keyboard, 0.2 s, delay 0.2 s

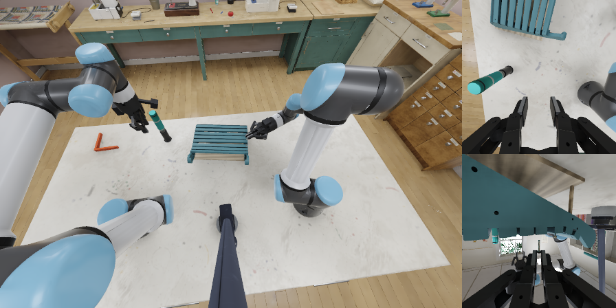R 104 713 527, -88 15 -46, 47 2 -88, 6. L -359 518 436, 0 100 0, 21 0 -98, 36. Camera 847, 0 87 50, 100 0 0

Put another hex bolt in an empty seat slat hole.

R> d1 f2 w1 x6
